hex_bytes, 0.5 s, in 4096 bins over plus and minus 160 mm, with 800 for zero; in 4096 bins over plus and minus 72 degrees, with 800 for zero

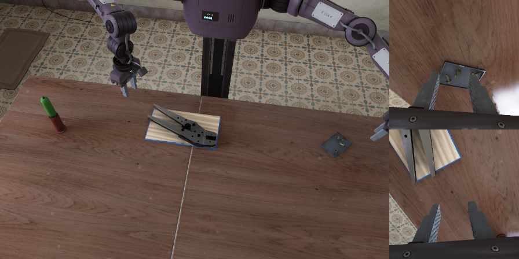R -231 910 829, 0 100 0, -52 0 -85, 38. L 719 1046 728, -30 95 5, -60 -15 -79, 40. Base. Camera 1170, 1 81 58, 100 -1 0

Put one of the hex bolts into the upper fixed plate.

800800800800800800A785AD8E0A8F9187C2928D2E800800800
